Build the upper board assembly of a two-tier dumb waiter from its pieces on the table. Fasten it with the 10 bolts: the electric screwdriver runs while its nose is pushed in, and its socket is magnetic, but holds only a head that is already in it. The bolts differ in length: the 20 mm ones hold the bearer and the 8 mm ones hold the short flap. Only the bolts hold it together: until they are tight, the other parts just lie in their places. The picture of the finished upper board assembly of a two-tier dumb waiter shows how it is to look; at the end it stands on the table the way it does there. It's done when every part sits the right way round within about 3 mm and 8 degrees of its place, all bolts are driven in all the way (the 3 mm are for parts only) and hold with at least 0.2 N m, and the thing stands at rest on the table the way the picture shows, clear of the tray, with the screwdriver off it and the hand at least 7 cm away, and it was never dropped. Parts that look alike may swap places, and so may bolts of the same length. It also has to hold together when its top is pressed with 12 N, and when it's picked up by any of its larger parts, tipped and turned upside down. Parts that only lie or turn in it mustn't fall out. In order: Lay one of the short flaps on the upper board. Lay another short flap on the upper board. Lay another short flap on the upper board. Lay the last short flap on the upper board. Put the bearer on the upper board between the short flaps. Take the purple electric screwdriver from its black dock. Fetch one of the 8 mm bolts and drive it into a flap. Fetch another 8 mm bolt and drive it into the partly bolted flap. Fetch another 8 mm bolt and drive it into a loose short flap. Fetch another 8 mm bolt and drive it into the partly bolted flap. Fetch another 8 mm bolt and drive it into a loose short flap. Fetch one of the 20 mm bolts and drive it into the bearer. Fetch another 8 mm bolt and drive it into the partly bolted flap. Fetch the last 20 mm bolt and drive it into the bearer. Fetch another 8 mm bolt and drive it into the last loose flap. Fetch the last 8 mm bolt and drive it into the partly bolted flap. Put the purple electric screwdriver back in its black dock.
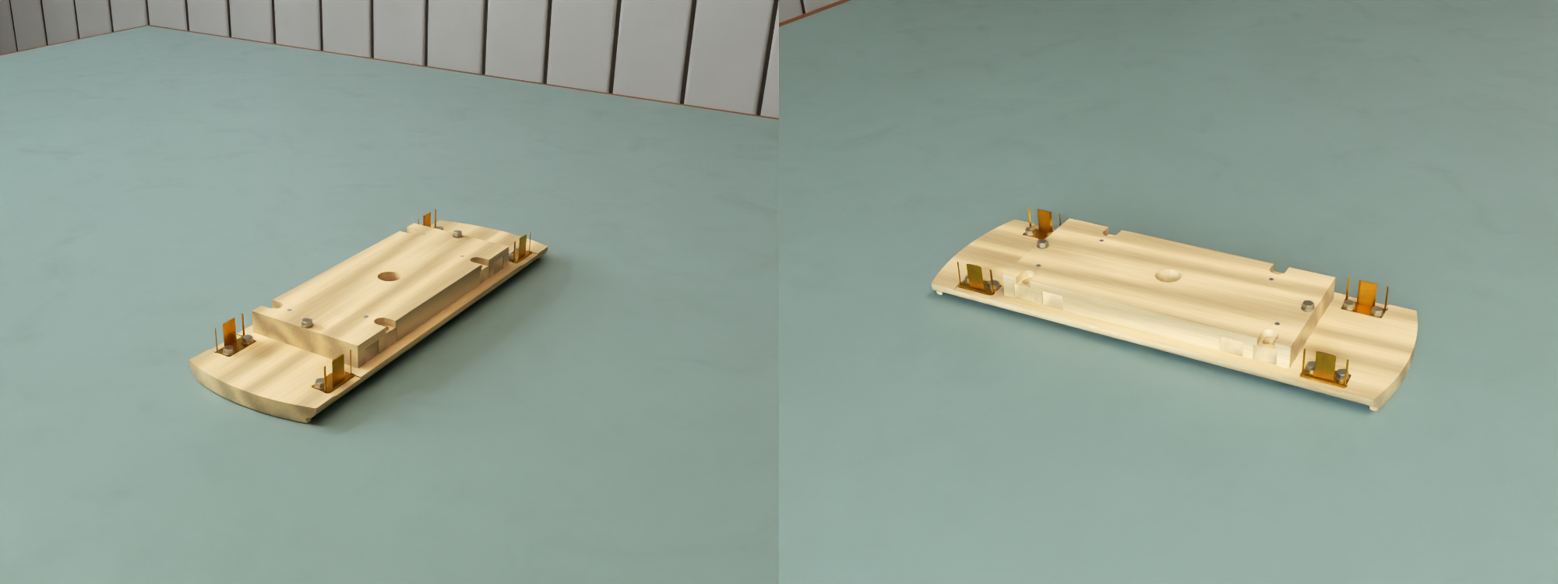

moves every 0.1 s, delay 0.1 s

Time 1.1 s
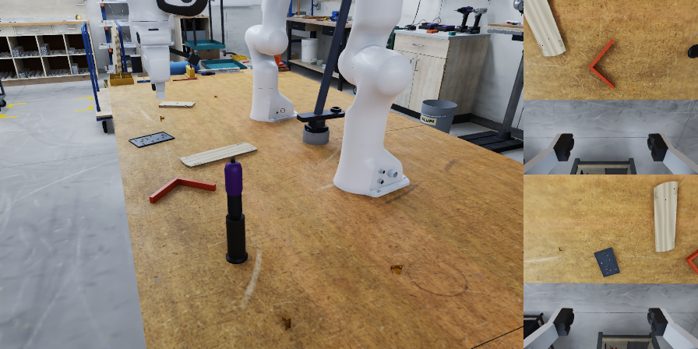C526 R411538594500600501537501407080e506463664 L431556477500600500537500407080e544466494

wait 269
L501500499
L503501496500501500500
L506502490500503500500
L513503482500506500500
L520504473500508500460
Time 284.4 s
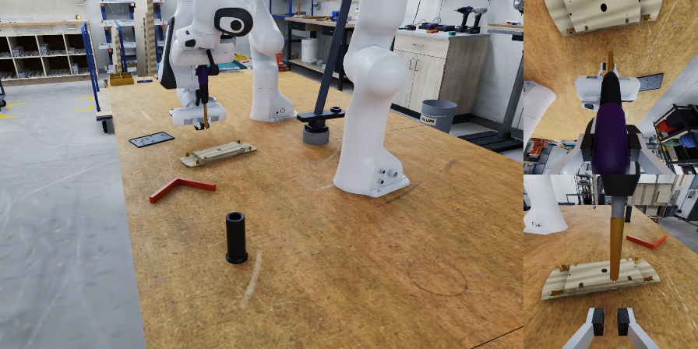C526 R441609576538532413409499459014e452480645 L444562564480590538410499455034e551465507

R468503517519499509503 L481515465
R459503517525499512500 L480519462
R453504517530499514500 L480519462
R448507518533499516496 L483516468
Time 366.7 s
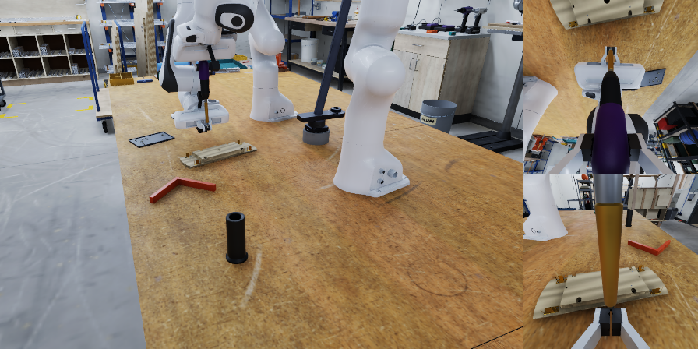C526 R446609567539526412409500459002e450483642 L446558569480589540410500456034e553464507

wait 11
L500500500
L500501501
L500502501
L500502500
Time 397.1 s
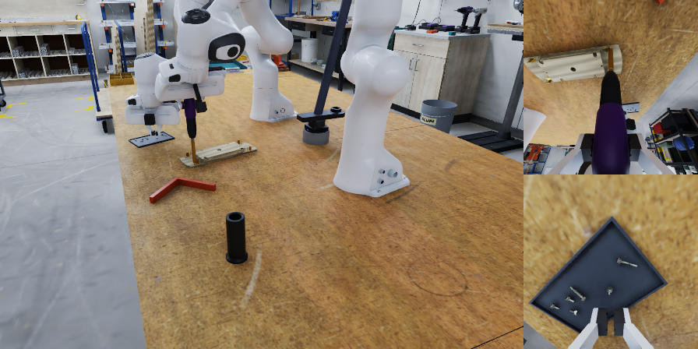C526 R393623588499600500600501494007e458486624 L439578529480589540411500455034e543466501

R500508500500502500500 L500500500
R500507500 L499500499
R500505500
R500503500 L500499498
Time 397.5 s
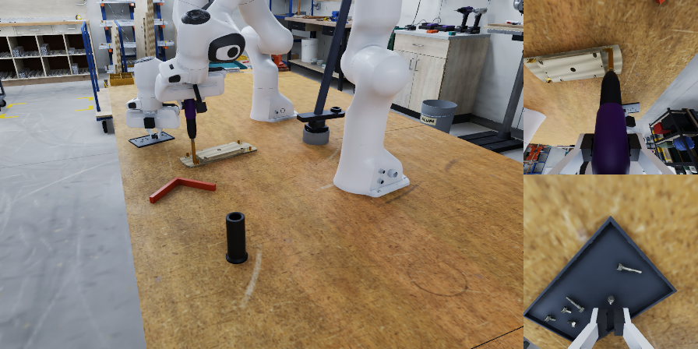C526 R393626588499600500600501492007e457488623 L439579529480589540411500455034e543466501

R501502500 L501500498
R501502500
L502500500
R499501500
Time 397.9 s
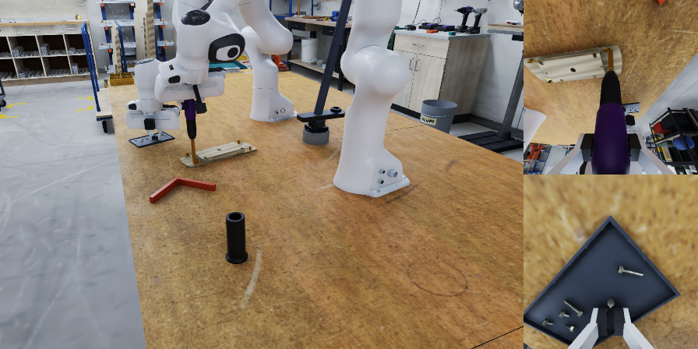C526 R393627588500600500600500492007e457488623 L439579528480589541411500455034e543466501

L501500502
L499500502
L499500502
L498500501
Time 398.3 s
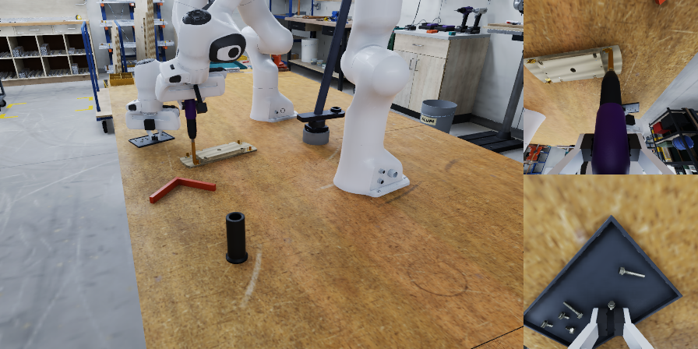C526 R393627588500600500600500492007e456488623 L439579529479589540411499455034e543466501

R500500500500500500493
L500500500
L501500499
hold
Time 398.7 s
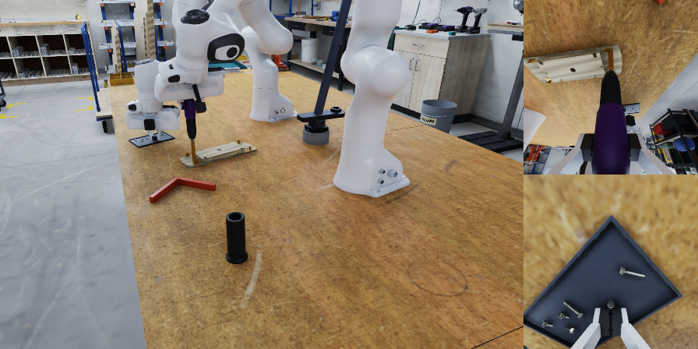C526 R393627588500600500600500492002e456488623 L439579529480589540411500455034e543466501

hold
hold
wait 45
R501498500
R501496500
